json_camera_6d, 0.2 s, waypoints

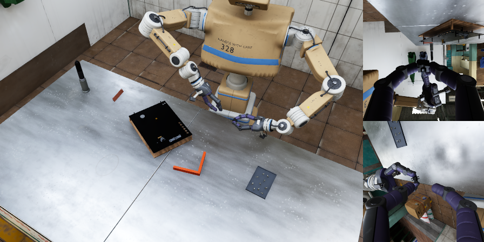R 172 -60 1482, 60 74 31, -44 -2 90, 26, tips 0 -22 146, 0 21 147. L 267 -1 1498, -82 -12 57, -50 65 -57, 13, tips 0 15 146, 0 -15 146. Base. Camera 1270, 0 -66 -75
{"right": {"position": [0.172, -0.060, 1.482], "rotation": [-0.665, 0.678, -0.315, -0.444, -0.019, 0.896], "gripper": 0.026, "thumb": [0.000, -0.022, 0.146], "index": [0.000, 0.021, 0.147]}, "left": {"position": [0.267, -0.001, 1.498], "rotation": [0.298, 0.748, 0.593, -0.497, 0.652, -0.572], "gripper": 0.013, "thumb": [0.000, 0.015, 0.146], "index": [0.000, -0.015, 0.146]}, "base": [0.000, 0.000, 0.000]}

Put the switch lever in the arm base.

{"right": {"position": [0.197, -0.060, 1.481], "rotation": [-0.537, 0.671, -0.511, -0.554, 0.176, 0.813], "gripper": 0.025, "thumb": [0.000, -0.021, 0.146], "index": [0.000, 0.021, 0.146]}, "left": {"position": [0.267, -0.001, 1.498], "rotation": [0.292, 0.749, 0.595, -0.495, 0.650, -0.576], "gripper": 0.000, "thumb": [0.000, 0.005, 0.141], "index": [0.000, 0.000, 0.140]}, "base": [0.000, 0.000, -0.001]}
